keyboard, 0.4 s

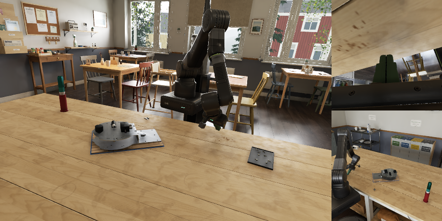R 296 422 949, 40 77 49, -73 -6 68, 0. Base. Camera 1227, 2 34 94, 100 -5 0

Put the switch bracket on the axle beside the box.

> a36 r9 s27 i7 e27 j8
